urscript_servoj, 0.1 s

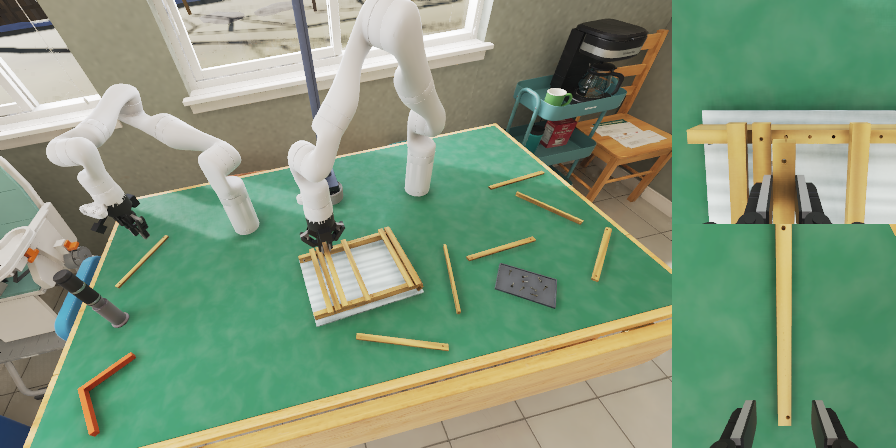R joints -134 76 -101 123 72 91 155, 81 -663 102, 0 0 -100, -56 -83 0, 40. L joints 49 38 -11 96 6 48 114, 315 -71 95, -4 0 -100, -8 100 0, 15. Camera 908 -95 795, -69 8 -72, 21 97 -10
servoj([-2.3345, 1.3215, -1.7701, 2.1427, 1.2550, 1.5969, 2.7044]) # right
rq_move(137) # right
servoj([0.8468, 0.6647, -0.2004, 1.6770, 0.1115, 0.8361, 1.9834]) # left
rq_move(211) # left

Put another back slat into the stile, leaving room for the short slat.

servoj([-2.3314, 1.3226, -1.7675, 2.1437, 1.2571, 1.5951, 2.7009]) # right
rq_move(146) # right
rq_move(255) # left
